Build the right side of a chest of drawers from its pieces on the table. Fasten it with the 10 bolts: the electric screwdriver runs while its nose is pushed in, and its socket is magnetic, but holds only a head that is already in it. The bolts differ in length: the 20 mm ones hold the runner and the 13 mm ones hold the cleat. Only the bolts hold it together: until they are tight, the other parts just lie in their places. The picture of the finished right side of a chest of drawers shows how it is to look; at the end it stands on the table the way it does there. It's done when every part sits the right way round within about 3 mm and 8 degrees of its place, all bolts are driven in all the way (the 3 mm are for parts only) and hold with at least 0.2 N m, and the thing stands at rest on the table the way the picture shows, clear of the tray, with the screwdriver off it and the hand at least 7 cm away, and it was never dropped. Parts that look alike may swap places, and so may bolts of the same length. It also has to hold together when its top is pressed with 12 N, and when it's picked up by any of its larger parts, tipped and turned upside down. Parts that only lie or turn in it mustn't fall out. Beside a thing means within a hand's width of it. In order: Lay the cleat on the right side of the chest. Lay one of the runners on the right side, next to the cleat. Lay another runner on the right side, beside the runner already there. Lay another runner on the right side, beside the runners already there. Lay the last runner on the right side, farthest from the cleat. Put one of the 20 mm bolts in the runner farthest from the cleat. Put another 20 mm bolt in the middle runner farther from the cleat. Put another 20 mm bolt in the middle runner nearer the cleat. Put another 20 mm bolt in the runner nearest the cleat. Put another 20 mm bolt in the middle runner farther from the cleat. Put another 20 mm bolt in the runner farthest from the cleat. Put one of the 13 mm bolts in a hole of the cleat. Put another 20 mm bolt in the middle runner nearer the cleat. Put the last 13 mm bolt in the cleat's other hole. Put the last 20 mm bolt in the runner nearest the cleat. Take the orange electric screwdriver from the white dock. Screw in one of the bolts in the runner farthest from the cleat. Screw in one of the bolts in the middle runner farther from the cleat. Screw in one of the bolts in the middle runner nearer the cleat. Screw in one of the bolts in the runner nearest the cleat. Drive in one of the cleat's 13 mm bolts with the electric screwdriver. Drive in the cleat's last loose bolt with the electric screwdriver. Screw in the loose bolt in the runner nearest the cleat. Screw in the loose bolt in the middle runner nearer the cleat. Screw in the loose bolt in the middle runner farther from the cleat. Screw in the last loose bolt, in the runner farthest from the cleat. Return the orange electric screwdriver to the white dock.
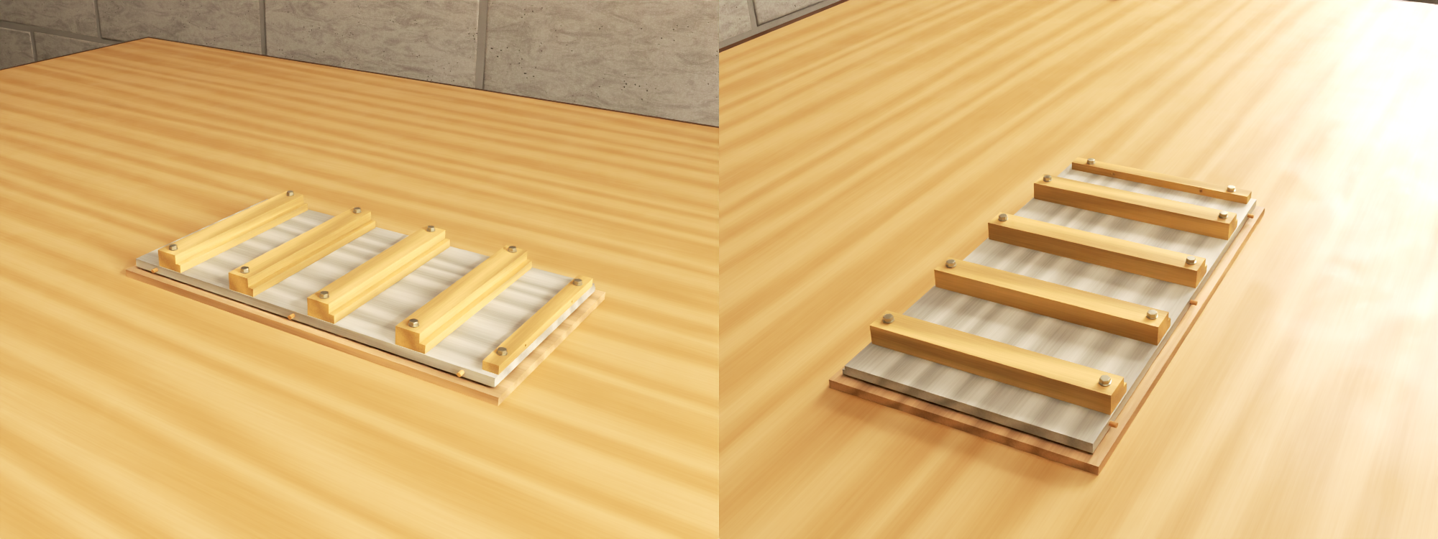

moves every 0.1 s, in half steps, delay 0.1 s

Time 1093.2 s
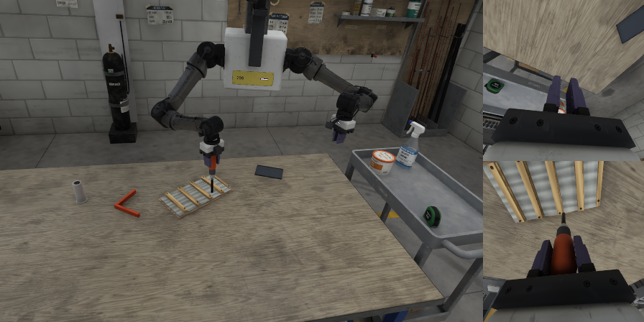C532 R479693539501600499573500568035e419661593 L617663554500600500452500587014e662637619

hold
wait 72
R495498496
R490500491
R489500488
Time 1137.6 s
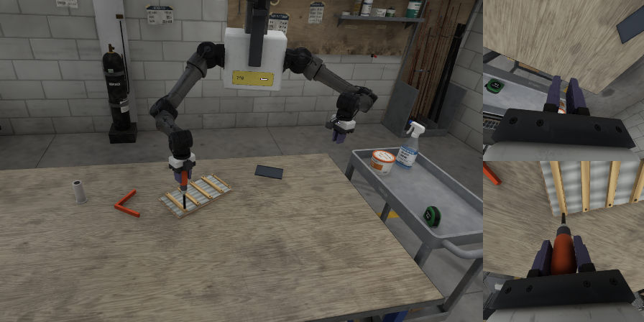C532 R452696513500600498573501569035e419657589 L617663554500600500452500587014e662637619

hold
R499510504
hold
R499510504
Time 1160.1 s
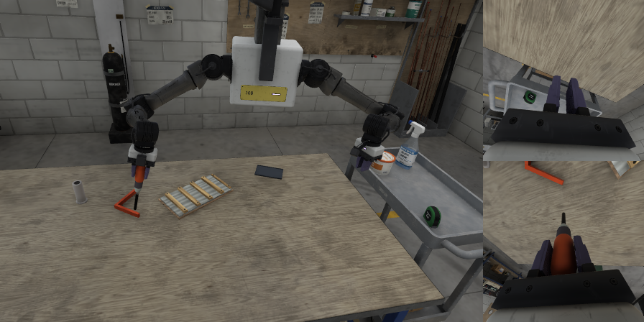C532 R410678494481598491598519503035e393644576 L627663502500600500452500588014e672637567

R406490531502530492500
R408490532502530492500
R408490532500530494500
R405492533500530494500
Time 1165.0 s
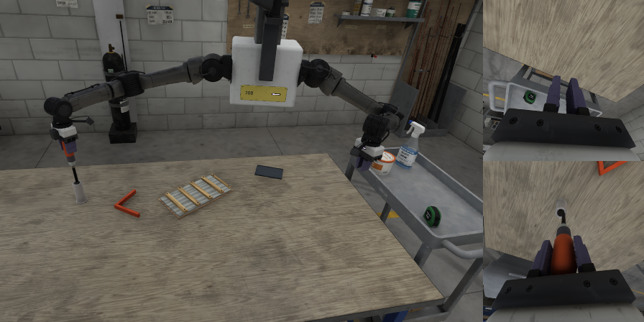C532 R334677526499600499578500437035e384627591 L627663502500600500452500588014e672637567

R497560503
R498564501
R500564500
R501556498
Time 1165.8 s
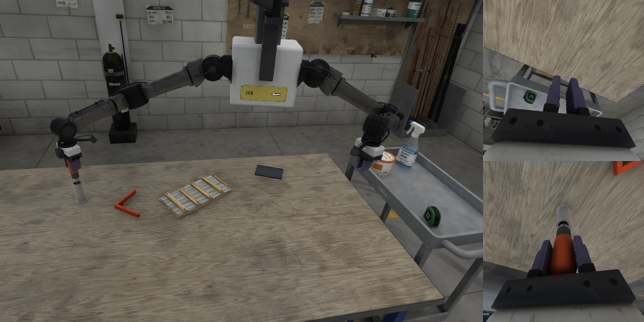C532 R334699527499600499578500437035e388638586 L627663502500600500452500588014e672637567

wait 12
R500498500
R500500500
R498504499
R498508499
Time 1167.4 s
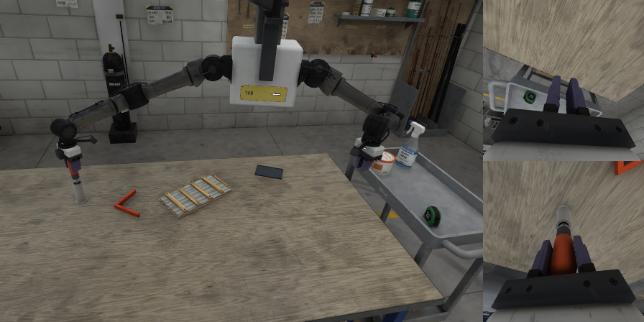C532 R334699527499600499578500437035e388638586 L627663502500600500452500588014e672637567

R500508500
R500508500
R498508499
R498508499
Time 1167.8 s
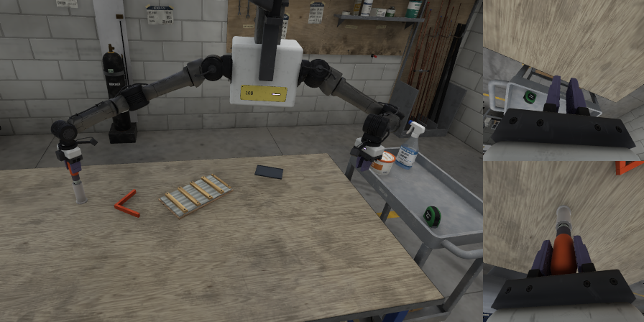C532 R334701527499600499578500437035e389640585 L627663502500600500452500588014e672637567

R500506500
hold
hold
hold
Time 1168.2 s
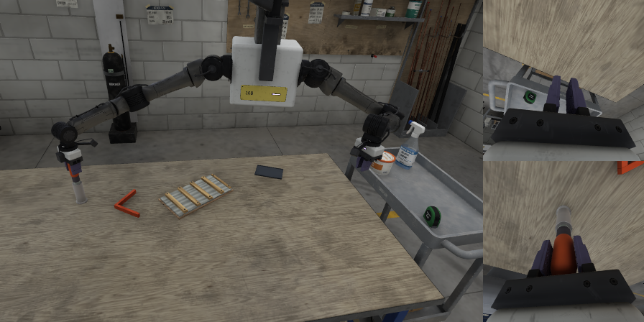C532 R333703527499600499578500437035e389640585 L627663502500600500452500588014e672637567

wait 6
R499500502502500501505
hold
R499502502500500500524
hold
hold
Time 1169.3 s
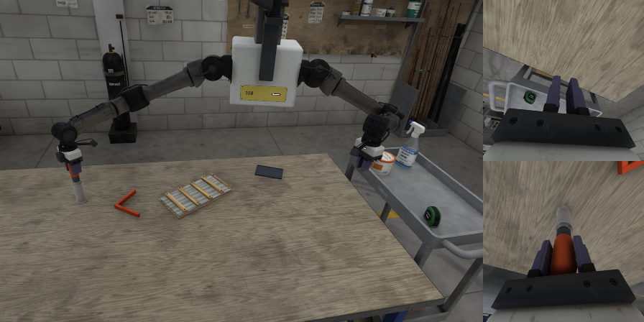C532 R333703527499600499578500437039e389640585 L627663502500600500452500588014e672637567

hold
hold
hold
R500498500
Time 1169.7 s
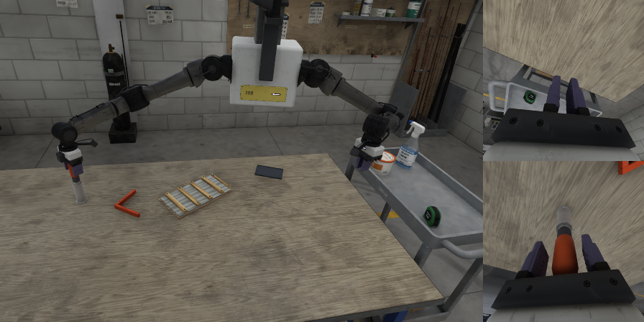C532 R333703527499600499578500437059e389640585 L627663502500600500452500588014e672637567

hold
R498490499
R501478498500500500504
R500458500
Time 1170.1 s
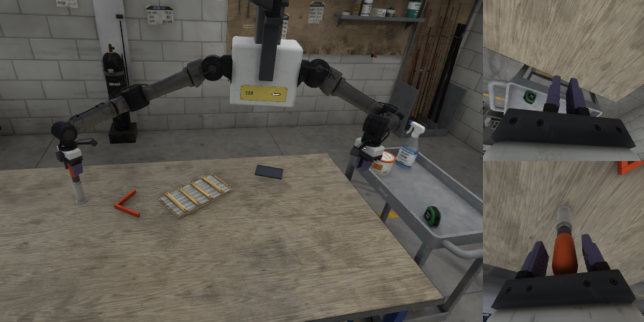C532 R333701527499600499578500437059e388639586 L627663502500600500452500588014e672637567

R499440502
R498430501
R500432500500500500504
R502444499500500500497
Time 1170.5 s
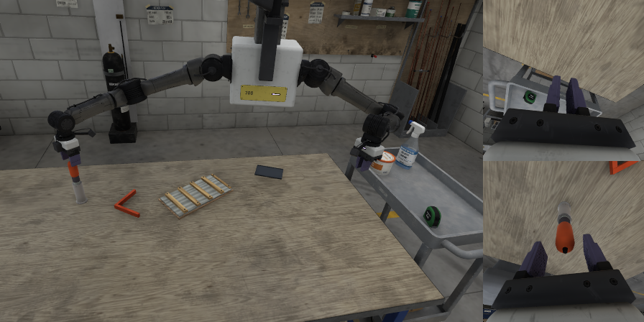C532 R333687527499600499578500437063e385632590 L627663502500600500452500588014e672637567

R500462500e492472506
R500480500
R500492500501500498507
hold
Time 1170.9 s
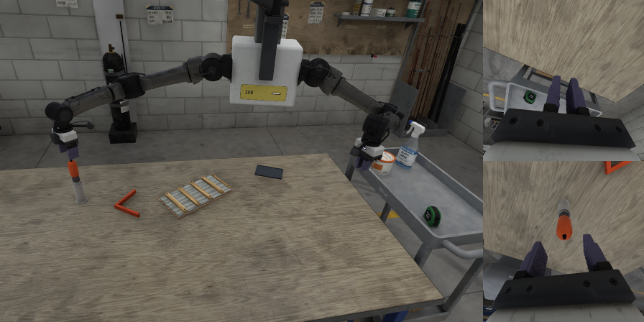C532 R333682527499600499578500437060e384628591 L627663502500600500452500588014e672637567

hold
hold
hold
hold
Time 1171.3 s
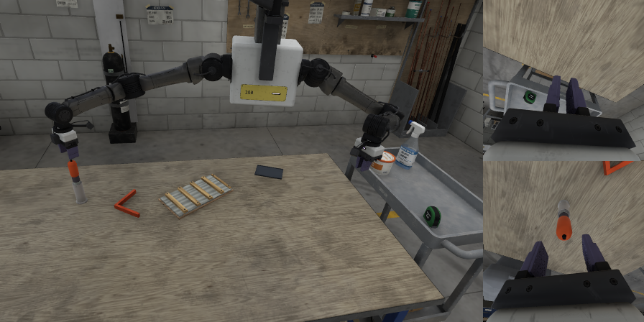C532 R333682527499600499578500437060e384628591 L627663502500600500452500588014e672637567

hold
hold
hold
hold
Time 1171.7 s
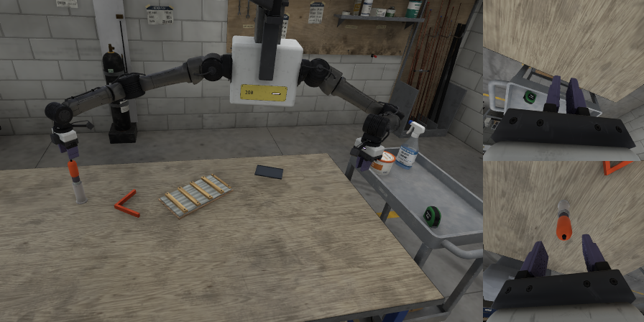C532 R333682527499600499578500437060e384628591 L627663502500600500452500588014e672637567

done
